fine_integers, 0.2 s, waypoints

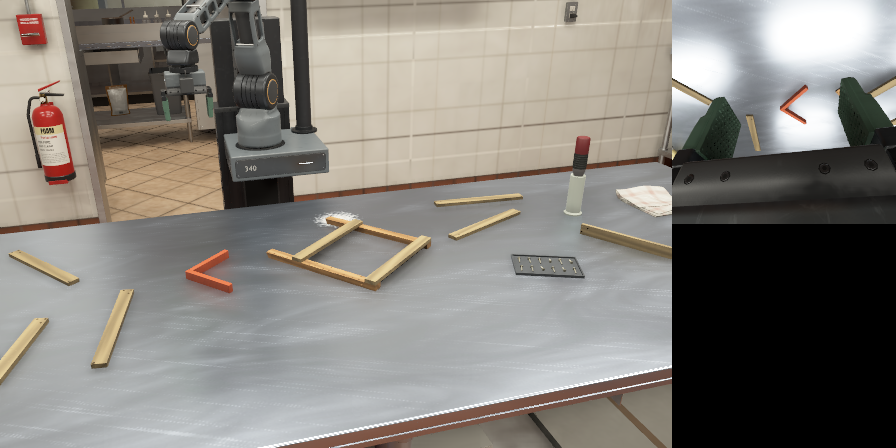R 375 -209 317, 1 -1 -100, -7 100 -1, 94. Base. Camera 1896 -202 638, -89 22 -40, 24 97 -2
37509,-20911,31700,-1122,31292,-97,9400,0,0,0

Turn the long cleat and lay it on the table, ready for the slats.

39929,-19362,29704,-4124,31034,-79,9400,0,0,0
